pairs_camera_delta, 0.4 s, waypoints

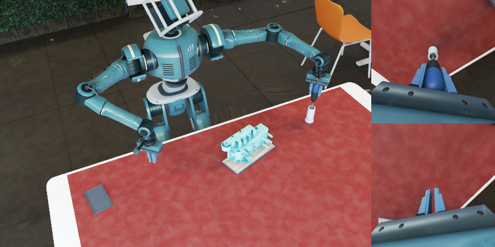R -155 172 1777, 7 74 67, -92 -21 33, 9. L 680 -163 1973, 7 72 69, -87 -29 40, 34. Base. Camera 1454, -7 -74 -67

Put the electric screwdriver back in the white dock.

R: position x=+0 y=+0 z=+0 grip=+1 | L: position x=+2 y=+34 z=+30 rotation rx=+0.0 ry=+0.0 rz=-0.1 grip=-10 | base forward=+0 left=+0 turn_left=+0.0
